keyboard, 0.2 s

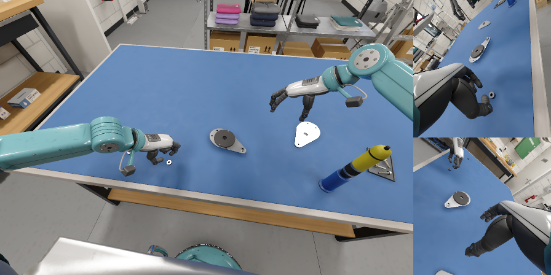R 271 393 396, 0 100 1, -88 0 48, 80, tips 16 1 126, 21 95 126, 4 97 125. L -139 505 288, 1 100 0, -80 0 -59, 12, tips 17 -28 107, 17 -66 108, 6 -44 74. Base. Head 9 53. Camera 1301, 0 80 60, 100 0 0

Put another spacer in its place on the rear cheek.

L> f9 x1
